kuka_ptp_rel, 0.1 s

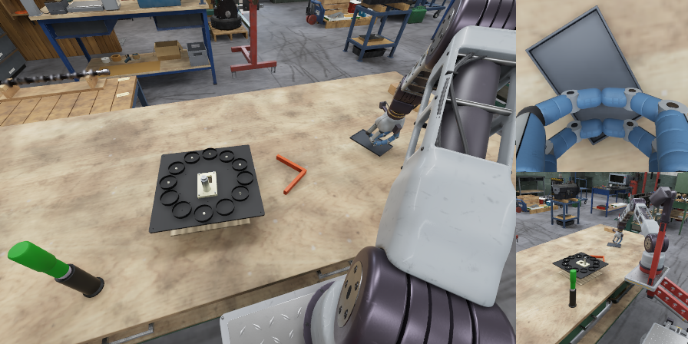R joints 43 60 73 4 36 51, 827 -498 28, 17 -10 -98, -13 -99 7, 0, tips 18 -6 131, 18 6 131, -18 7 131, -18 -7 131. Torso joints 405. Base. Head -16 48. Camera 290 168 614, 64 -18 -74, -27 -96 0

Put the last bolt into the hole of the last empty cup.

PTP_REL {A1 -0.32, A2 -1.08, A3 2.19, A4 2.72, A5 1.80, A6 -7.97}
GRIP(0.1)
